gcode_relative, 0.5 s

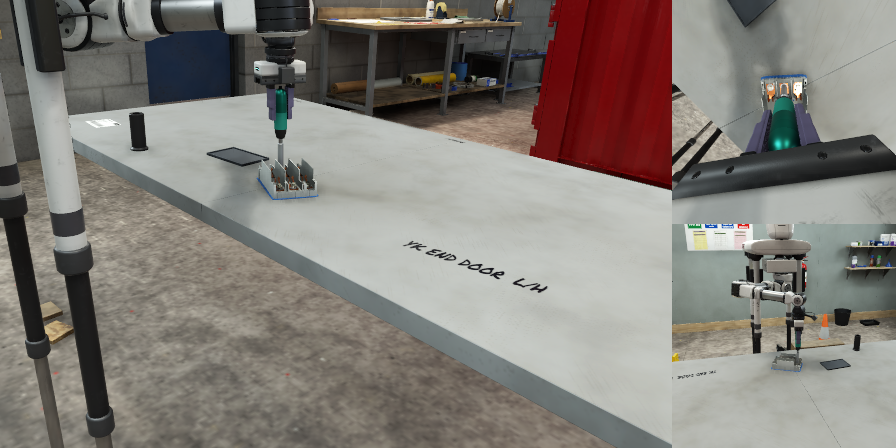R 674 -15 920, 1 0 -100, 97 -25 1, 30. Base. Camera -193 -1081 1210, 65 65 -38, 72 -69 4

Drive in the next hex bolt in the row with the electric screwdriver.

G91 G1 X8.5 Y-6.0 Z63.7 A0.2 B0.5 C-0.3 S0.5
